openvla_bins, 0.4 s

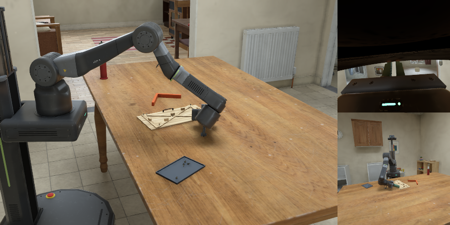R 155 4 1612, 3 -7 100, -100 -3 3, 10. Base. Camera 1420, 0 -92 -39

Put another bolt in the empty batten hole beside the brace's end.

128 123 126 128 128 128 24 128 128 128
